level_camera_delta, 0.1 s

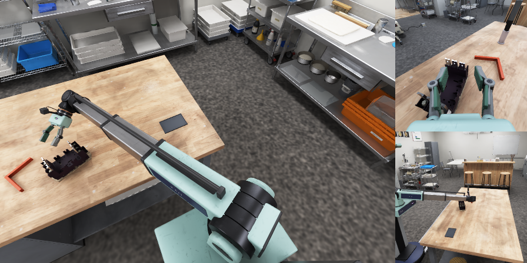R -695 735 462, -33 33 -89, -94 -1 35, 56. Base. Camera 899, 0 82 58, 100 0 0

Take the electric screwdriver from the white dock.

R499500499500500500500 B500539500
